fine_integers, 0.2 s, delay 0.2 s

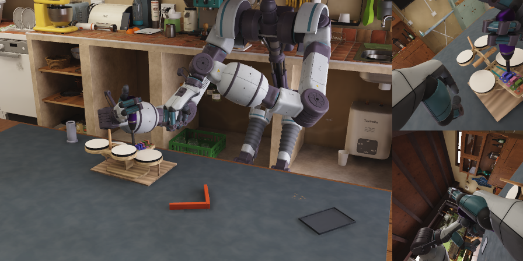R 782 -219 1027, -37 85 37, 93 33 17, 0, tips 90 115 98, 31 47 96, 7 38 77. L 803 -86 935, 0 0 -100, -99 17 0, 0, tips 24 -44 134, 27 -72 135, 9 -54 93. Base. Camera 2140 709 1547, -82 -44 -37, -47 88 0
78197,-21942,102701,-5971,-11249,-11713,0,8955,11484,9798,3075,4722,9574,715,3844,7657,80345,-8627,93509,-20204,24022,0,0,2445,-4400,13353,2702,-7215,13545,867,-5431,9252,0,0,0

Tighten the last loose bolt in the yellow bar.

78215,-21952,101828,-5999,-11234,-11690,0,8333,11812,9864,3087,4726,9022,775,4165,7224,80377,-8645,93468,-20206,24026,8,0,2465,-4440,13281,2700,-7162,13520,866,-5435,9265,4,7,-1
